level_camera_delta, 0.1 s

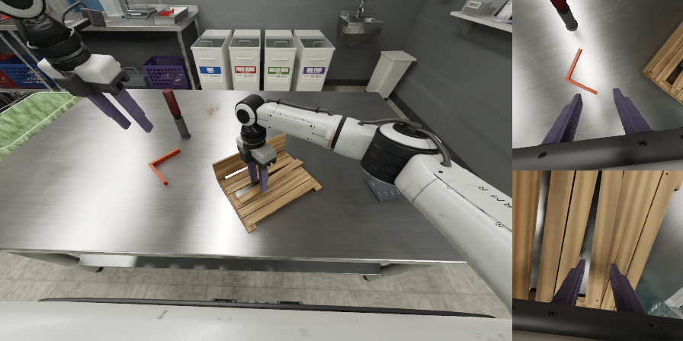R 10 483 336, 9 99 -14, 61 -16 -77, 44. L -316 272 377, 5 98 20, 98 -1 -20, 56. Base. Head 2 51. Camera 528, 0 78 63, 100 0 0

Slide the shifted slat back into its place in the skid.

R501508499500500500500 B500500500 E500500
